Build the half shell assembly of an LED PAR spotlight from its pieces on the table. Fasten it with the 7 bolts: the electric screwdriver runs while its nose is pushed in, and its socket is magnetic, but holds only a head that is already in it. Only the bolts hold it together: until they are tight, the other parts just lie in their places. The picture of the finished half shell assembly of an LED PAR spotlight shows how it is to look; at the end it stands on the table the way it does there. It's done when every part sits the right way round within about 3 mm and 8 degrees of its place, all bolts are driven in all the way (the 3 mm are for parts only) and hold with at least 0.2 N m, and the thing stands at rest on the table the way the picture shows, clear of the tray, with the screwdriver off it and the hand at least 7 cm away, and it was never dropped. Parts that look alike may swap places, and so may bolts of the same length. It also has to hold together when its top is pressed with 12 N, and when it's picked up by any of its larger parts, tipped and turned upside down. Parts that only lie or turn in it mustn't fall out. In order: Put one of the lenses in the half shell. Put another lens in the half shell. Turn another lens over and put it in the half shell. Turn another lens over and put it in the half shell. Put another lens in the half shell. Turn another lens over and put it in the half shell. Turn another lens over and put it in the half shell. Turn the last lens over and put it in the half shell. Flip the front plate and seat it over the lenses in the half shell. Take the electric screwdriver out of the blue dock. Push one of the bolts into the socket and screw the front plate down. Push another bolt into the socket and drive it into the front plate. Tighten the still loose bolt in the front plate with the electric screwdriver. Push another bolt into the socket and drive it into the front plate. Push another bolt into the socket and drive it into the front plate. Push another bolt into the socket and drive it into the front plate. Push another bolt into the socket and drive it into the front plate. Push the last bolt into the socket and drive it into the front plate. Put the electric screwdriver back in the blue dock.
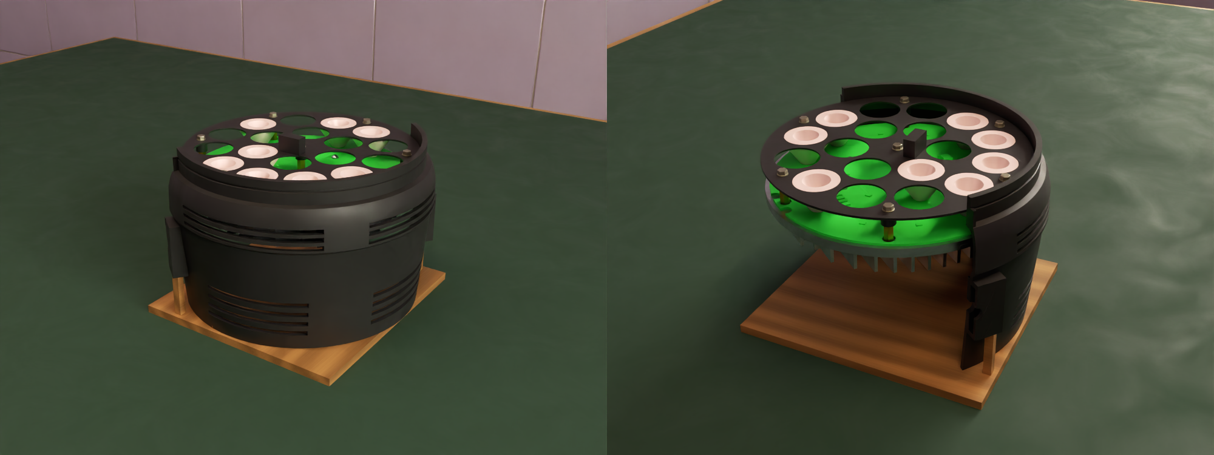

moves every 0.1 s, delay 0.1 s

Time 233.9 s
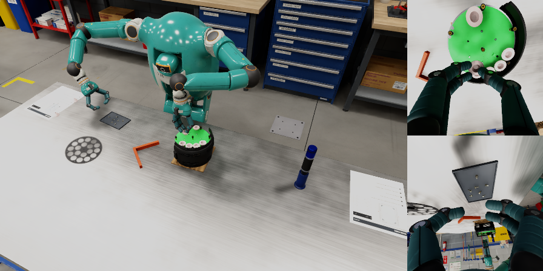C542 R358727569549583471562490578033t500474629i512525630m488525630e329654657 L479704492507600494581490442010t500514646i512486647m488488647e547650513

R458508528508505511500
R459508530509505511500
R458505529509505511500
R459505529508505511500
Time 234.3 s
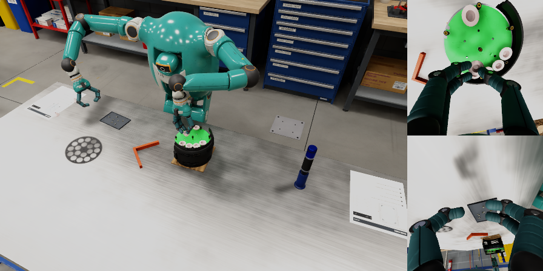C542 R340731581533592479569492572033t500474629i512525630m488525630e330644661 L479705492508599494581489442010t500514646i512486647m488488647e547650513

R459504531508505511500
R460503532508505511500
R461501534508505510500
R463500534508505510500
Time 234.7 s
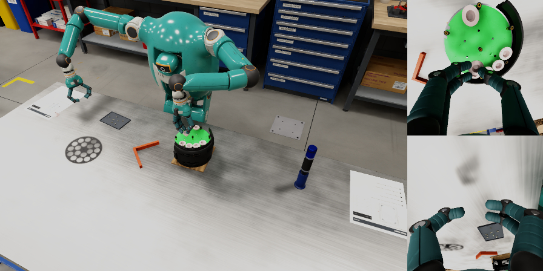C542 R322733595516598488575496565033t500474629i512525630m488525630e332634662 L479705492508599494581490442010t500514646i512486647m488488647e547650513

R465500531507505510500
R469501527506505508500
R477501520505503506500
R485500512503502504500
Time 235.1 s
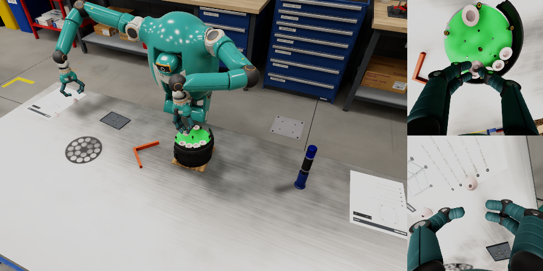C542 R307733608503600497580499560033t500474629i512525630m488525630e333629662 L479705492508599494581490442010t500514646i512486647m488488647e547650513

R493499506502501503500
hold
hold
hold
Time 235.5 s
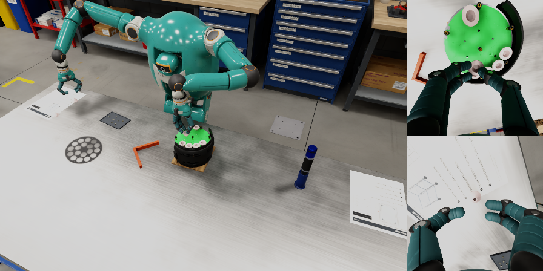C542 R304733610500600499581501559033t500474629i512525630m488525630e333629662 L479705492508599494581490442010t500514646i512486647m488488647e547650513

R500501500
hold
R500500500
hold
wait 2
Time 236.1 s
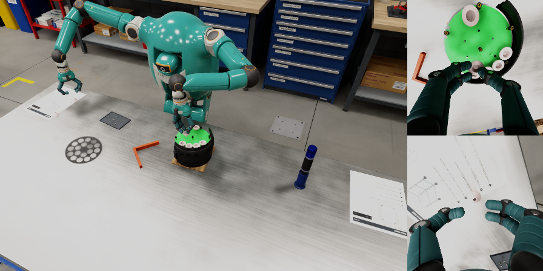C542 R304733610500600499581501559033t500474629i512525630m488525630e333629662 L479705492508599494581490442010t500514646i512486647m488488647e547650513

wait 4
L500501500
L500503500501500501500
L500506500
L500510499502500502500
L499513499502500502500
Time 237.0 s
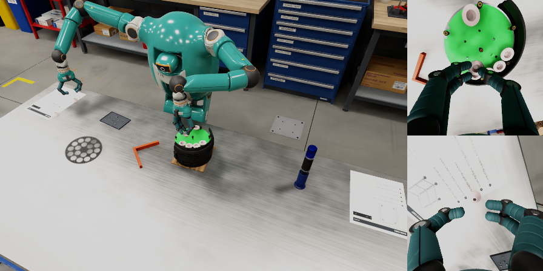C542 R304733610500600499581501559033t500474629i512525630m488525630e333629662 L479707492507600495581492442010t500514646i512486647m488488647e547652514

L500514499502500502500
L500512499
L500508499
L500505500
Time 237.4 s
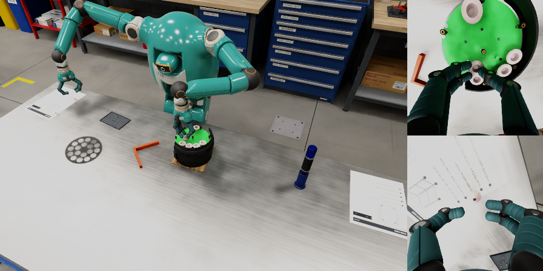C542 R304733610500600499581501559033t500474629i512525630m488525630e333629662 L479712491505600497581494441010t500514646i512486647m488488647e548654514

L500503501
hold
L500500500
hold
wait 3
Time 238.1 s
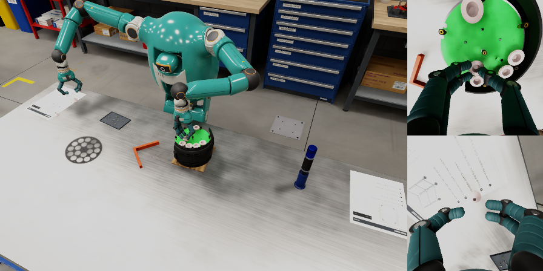C542 R304733610500600499581501559033t500474629i512525630m488525630e333629662 L479713491505600497581494441010t500514646i512486647m488488647e548655514

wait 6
L501501500
hold
L500501500
L500501499
L500502499
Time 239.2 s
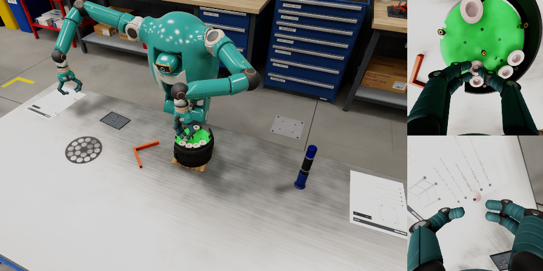C542 R304733610500600499581501559033t500474629i512525630m488525630e333629662 L479713491505600497581494441010t500514646i512486647m488488647e548655514

L500502500
hold
L500500500
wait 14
Lt500495498i500504499m500504499
Lt500499499i500501499m500500499
Lt500503499i500498499m500497499
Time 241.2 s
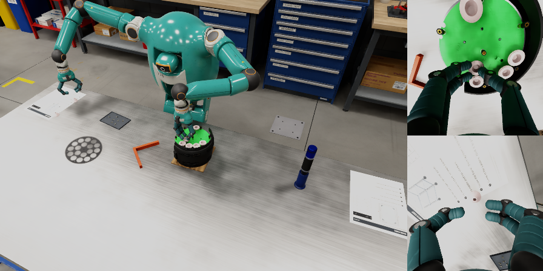C542 R304733610500600499581501559033t500474629i512525630m488525630e333629662 L479714491505600497581494441010t500514646i512486647m488488647e548655514

Lt500504500i500497500m500496500
Lt500504500m500496500
hold
Lt500501500
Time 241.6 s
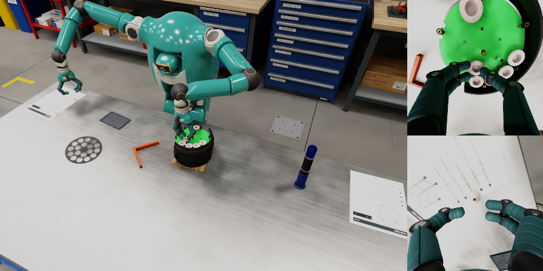C542 R304733610500600499581501559033t500474629i512525630m488525630e333629662 L479714491505600497581494441018t500518646i512483647m488483647e548655514

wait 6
L500497501
L500492501
L500488500
L500487500
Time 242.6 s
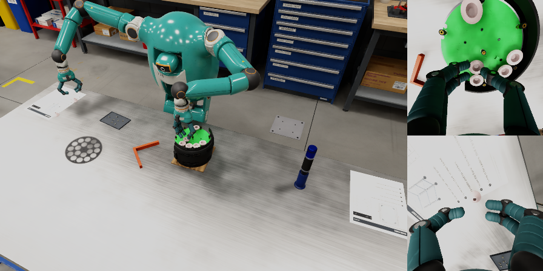C542 R304733610500600499581501559033t500474629i512525630m488525630e333629662 L479711491505600497581494441018t500518646i512483647m488483647e548653514

L500490500
hold
hold
hold
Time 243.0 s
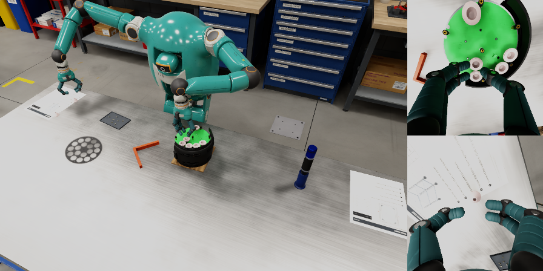C542 R304733610500600499581501559033t500474629i512525630m488525630e333629662 L479708491505600497581494441018t500518646i512483647m488483647e548652514

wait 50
R500501500
R500504500
R500507500
R499512500
R499517500
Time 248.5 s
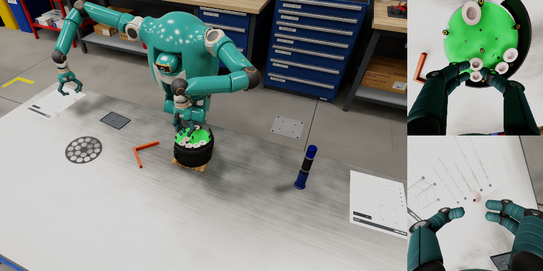C542 R304734610500600499581501559033t500474629i512525630m488525630e333630662 L479708491505600497581494441018t500518646i512483647m488483647e548652514

R500521500
R500521500
R500518500
R500513500
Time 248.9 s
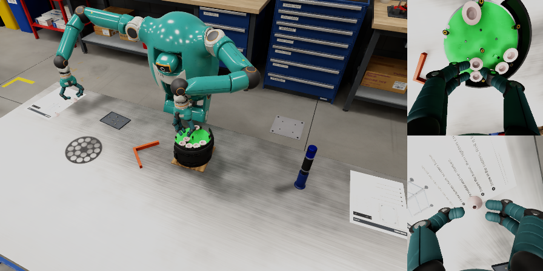C542 R304743610500600499581500559033t500474629i512525630m488525630e331641663 L479708491505600497581494441018t500518646i512483647m488483647e548652514

R500508500
R500505500
hold
hold
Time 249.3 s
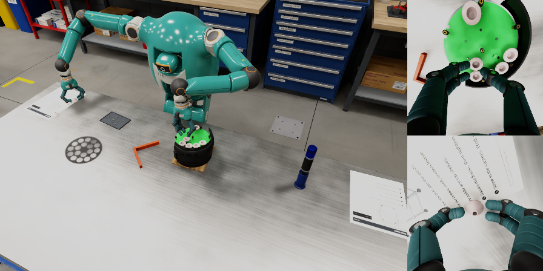C542 R304747610500600500581500559033t500474629i512525630m488525630e331644664 L479708491505600497581494441018t500518646i512483647m488483647e548652514

hold
hold
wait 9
R500502500
R500503500
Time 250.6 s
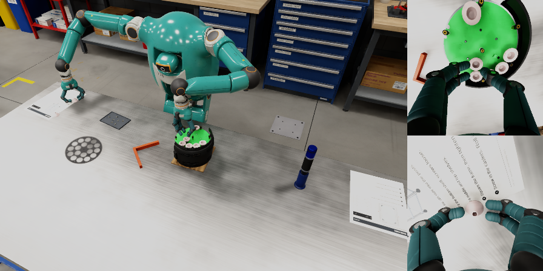C542 R304747610500600499581501559033t500474629i512525630m488525630e331644664 L479708491505600497581494441018t500518646i512483647m488483647e548652514

R500504500
R500503500
R500503500
Ri500500501
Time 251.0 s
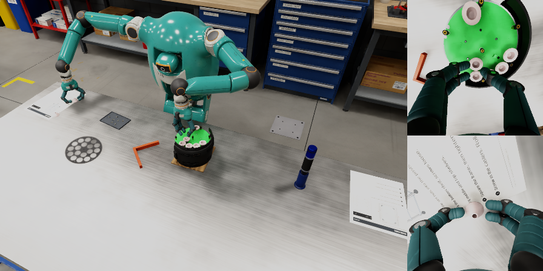C542 R304748610500600500581501559033t500474629i512524630m488524630e331645664 L479708491505600497581494441018t500518646i512483647m488483647e548652514

Rm500500501
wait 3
Rt500501501
Rm500500502
Rt500503500i500498501m500498501
R500502500t500505500i500495501m500495501
R500501500i500495500m500495500
Rt500503500i500495500m500495500
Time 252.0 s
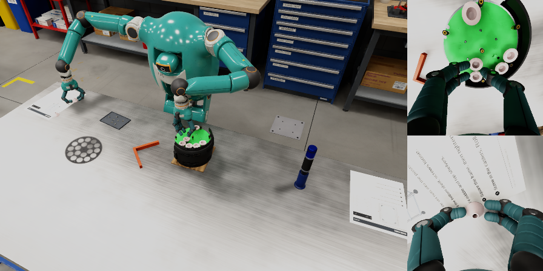C542 R304748610500600500581500559025t500478630i512521630m488521631e331645664 L479708491505600497581494441018t500518646i512483647m488483647e548652514

Rt500502500i500495500m500495500
Rt500497500i500495500m500500501
Rt500499500i500500499m500499500
R499501499t500502498i500500499m500498499
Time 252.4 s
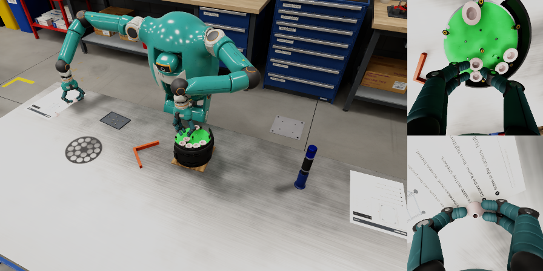C542 R304748610500600499581501559024t500477630i512517631m488519631e331645664 L479708491505600497581494441018t500518646i512483647m488483647e548652514

hold
Rt500504498i500497499m500497499
Rt500503499
Re501507504
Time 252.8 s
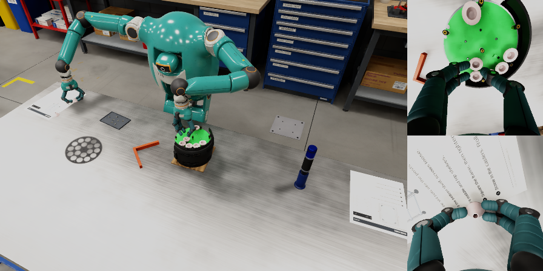C542 R304748610500600499581501559022t500479629i512517630m488519630e331645664 L479708491505600497581494441018t500518646i512483647m488483647e548652514

hold
hold
R501499501
R501493500t500503500i500498500
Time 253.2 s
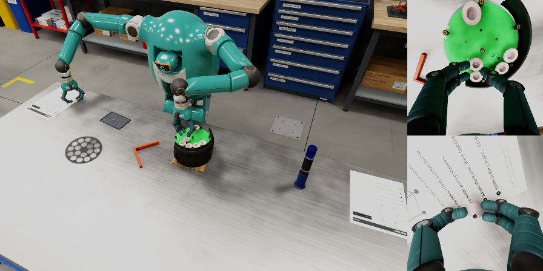C542 R304748610500600500581500559022t500479629i512517630m488518630e331646665 L479709491505600497581494441018t500518646i512483647m488483647e548652514

hold
R500498500
Rt500503499i500497499m500497499
hold
hold
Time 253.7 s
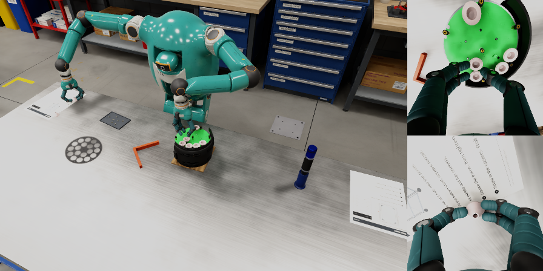C542 R304746610500600499581501559021t500479630i512517630m488518630e331645665 L479708491505600497581494441018t500518646i512483647m488483647e548652514

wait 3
R500496500 L500497500
R501492500 L499493501501500501500
R506486497499499498500 L495489505502498505500
R512482493498498495500 L492486509505496510500
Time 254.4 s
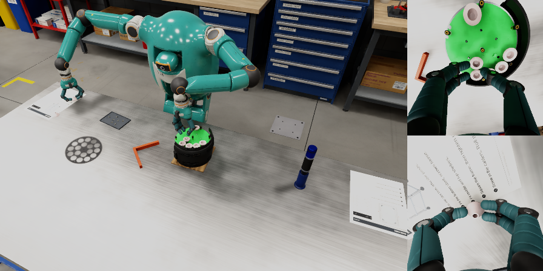C542 R305743609501600499581500559021t500479630i512517630m488518630e332641665 L478706492502600498582498442018t500518646i512483647m488483647e548651515

R522480487497497492500 L487485517509495516500
R531480482495497490500 L482486523512493522500
R537481479494496488500 L479487527515491525500
R540481477493495486500 L479488529518491527500
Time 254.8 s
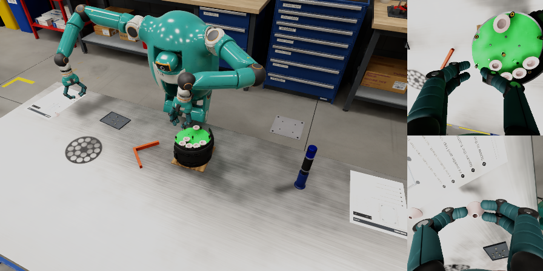C542 R317734602515599493577493563021t500479630i512517630m488518630e332635664 L470699502472595513583531453018t500518646i512483647m488483647e556652519

R542482476492495486500 L478489530519492528500
R542481475492495486500 L477489529519492528500
R542482476492495486500 L476489530521492528500
R541482476491495486500 L475490531522493527500
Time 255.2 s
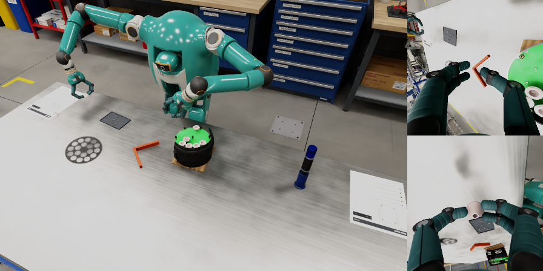C542 R336726592535592484570486570021t500479630i512517630m488518630e332635664 L459694515435569531566572477018t500518646i512483647m488483647e566659526

R542482476491495486500 L475491530522494527500
R543483476491495486500e498514499 L475491529522496526500
R543483476490495486500 L475492527521497523500
R542483476490496486500 L476493525518497520500
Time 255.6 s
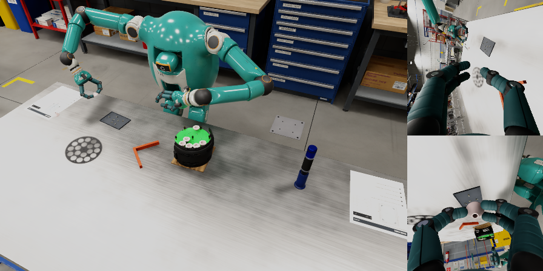C542 R355719581554580476561482577021t500479630i512517630m488518630e331641663 L448689528414529542535593508018t500518646i512483647m488483647e567678532

R541481476490496487500e497523497 L478493521512498515500
R543484477491496487500 L480498516508499509500e485526509
R543485476490497487500 L485499510504500505500
R543483475489497487500i500497498 L490498506
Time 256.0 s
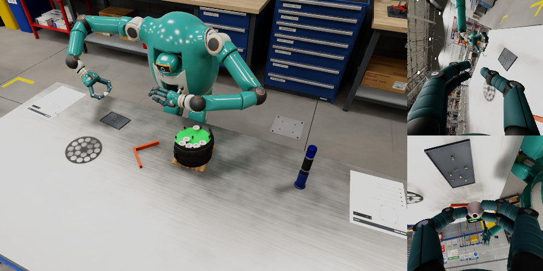C542 R374710571570564468553484583021t500479630i512517630m488518630e331653662 L439685534410509542519596520018t500518646i512483647m488483647e561689536

R543488476490497486500m500497500
R542483474489497487500 L499499500500500500500
R542483475489498488500
R542483476489498488500e507535480
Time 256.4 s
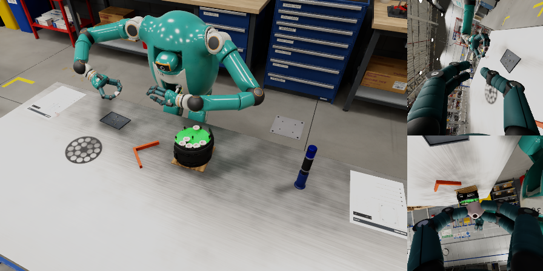C542 R393703560582544463546487588021t500479630i512517630m488518631e332671655 L438687535410508543519596521018t500518646i512483647m488483647e561690535

R543483475489498487500
R543483474489498487500m500498499
R543484475489499488500e514535473
R543483476489500488500
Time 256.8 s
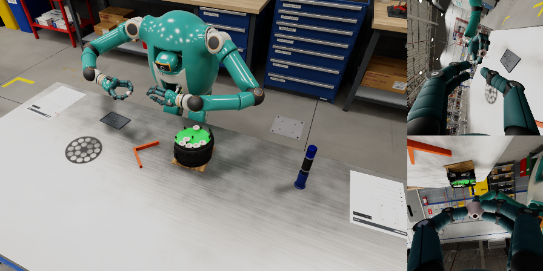C542 R409696550589525461542492590021t500479630i512517630m488518631e336683647 L438687535410508543519596521018t500518646i512483647m488483647e561690536

R540484478489500489500
R536486479490500490500e520529473
R527489484493500492500
R518493490496500495500
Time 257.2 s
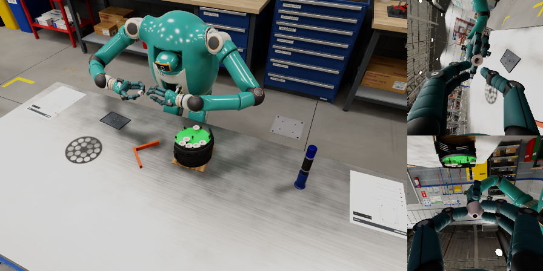C542 R427689541591503459541499591021t500479630i512517630m488518631e345699633 L438687535410508543519596521018t500518646i512483647m488483647e561690535

R509496495498500497500e511511494
R503499498499500499500
hold
hold
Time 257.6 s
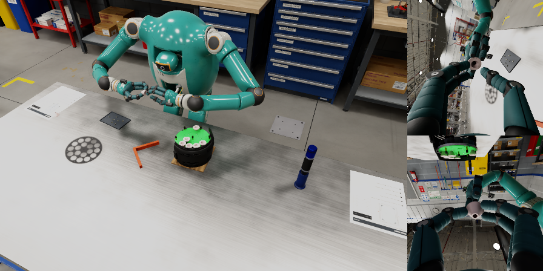C542 R430688539591500459541500591021t500479630i512517630m488518631e348702631 L438687535410508543519596521018t500518646i512483647m488483647e561690535

hold
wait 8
Rm500497498
hold
hold
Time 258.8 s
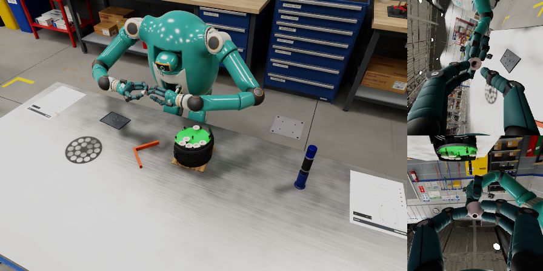C542 R430688539591500459541500591021t500479630i512517630m488518631e348702631 L438687535410508543519596521018t500518646i512483647m488483647e561690535

hold
L499500501
L497500501501500501500
L494500503501500503500
L492501504502500504500
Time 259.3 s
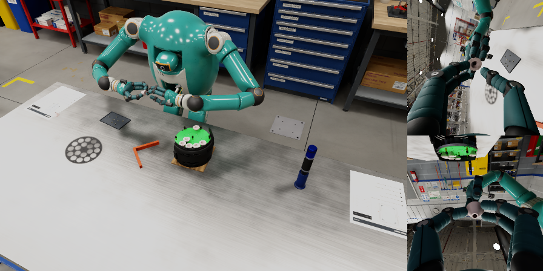C542 R430688539591500459541500591021t500479630i512517630m488518630e348702631 L437687535410507543518596522018t500518646i512483647m488483647e559691536

L491502504502500504500
L493502503502500503500
L495501502501500502500
L498500501
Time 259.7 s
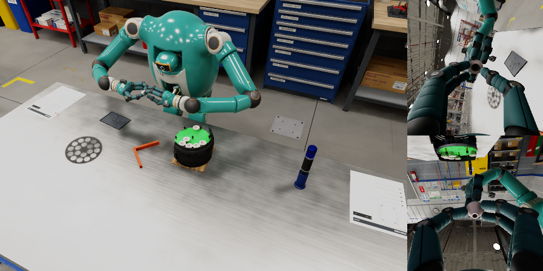C542 R430688539591500459541500591021t500479630i512517630m488518630e348702631 L434687537410501543513596524018t500518646i512483647m488483647e556695537

hold
hold
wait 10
L499500501
hold
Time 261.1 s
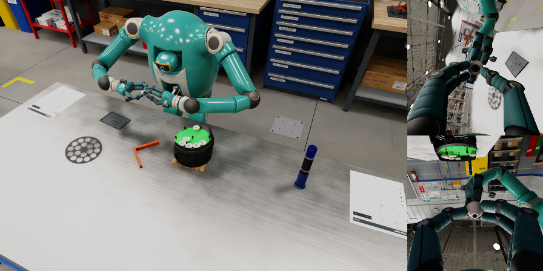C542 R430688539591500459541500591021t500479630i512517630m488518630e348702631 L433687537410501543513596524018t500518646i512483647m488483647e556695537

L499500501
L498500501
hold
L499500500
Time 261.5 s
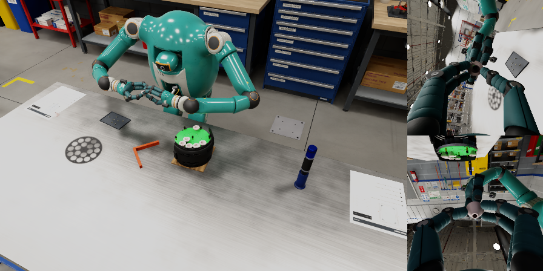C542 R430688539591500459541500591021t500479630i512517630m488518630e348702631 L433687538410501543513596524018t500518646i512483647m488483647e556696537

L499500501
L498500501
L498500501
Ri500496499m500497499 L500500500
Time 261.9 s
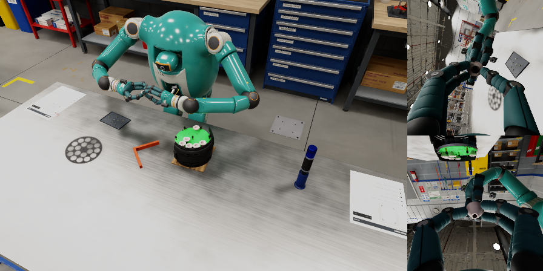C542 R430688539591500459541500591021t500479630i512517630m488518630e348702631 L432687538410501543513596524018t500518646i512483647m488483646e555696536

L501500500
Rt500504499
Ri500496498
hold
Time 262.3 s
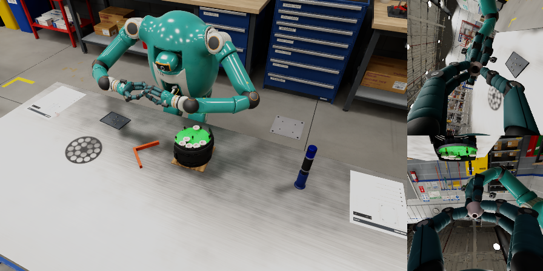C542 R430688539591500459541500591021t500479630i512517630m488518631e348702631 L433687538410501543513596524018t500518646i512483647m488483646e556696537

Rt500504498
Rt500505498i500495498m500496498
hold
Lt500495500i500505500m500505500
Rt500504498i500496498
Rt500503499i500497499m500497499 Lt500495500i500506500m500505500
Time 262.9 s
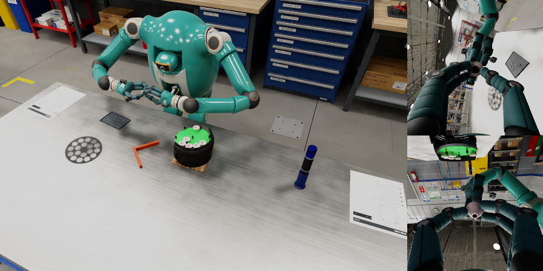C542 R430688539591500459541500591020t500480630i512516630m488518631e348702631 L433687538410501543513596524013t500516646i512485647m488485647e556696537

Lt500494500i500501500m500506500
Lt500498499i500503499m500502499
Lt500495498i500505498m500504498
hold
Lt500495498
